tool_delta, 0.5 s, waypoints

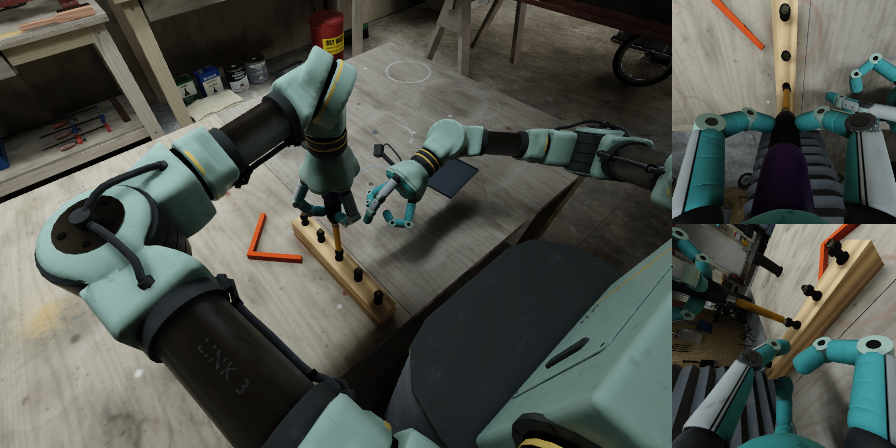R 47 534 435, -73 37 -57, 30 93 23, 10, tips 0 0 147, 17 10 109, -16 10 108. L -26 448 379, 1 100 0, 39 0 92, 24, tips 0 22 132, 16 -9 132, -17 -10 132. Base. Camera 661, -4 78 62, 100 5 0

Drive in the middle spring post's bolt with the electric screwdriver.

R500500500500500500501i500500500m500500500 L501498508501500500485t500492496i490508492m512505493 B500500500
